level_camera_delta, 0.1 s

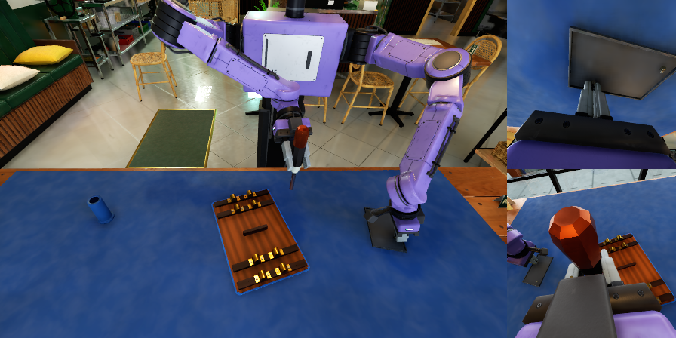R 127 406 466, 14 53 -83, -99 0 -17, 35. L 457 615 383, 34 94 -4, 14 0 99, 4. Base. Camera 634, 1 68 74, 100 -2 0

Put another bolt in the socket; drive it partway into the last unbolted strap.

R500499500500500500491 L500503500500500500503
